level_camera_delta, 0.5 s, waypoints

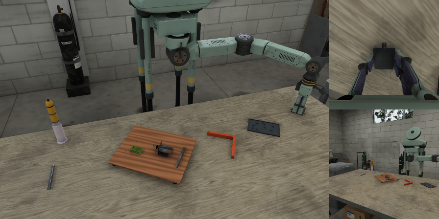R 705 752 1056, -1 100 0, -60 0 -80, 48. Base. Camera 779, -1 58 81, 100 1 0

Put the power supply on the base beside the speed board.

R480441497500518500491 B500500500
